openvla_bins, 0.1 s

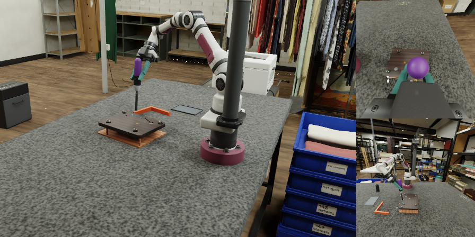R -182 -179 1461, -36 89 -28, -85 -18 50, 32. Camera 587, 4 -93 -36

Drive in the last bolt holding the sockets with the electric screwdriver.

135 128 134 114 129 131 0
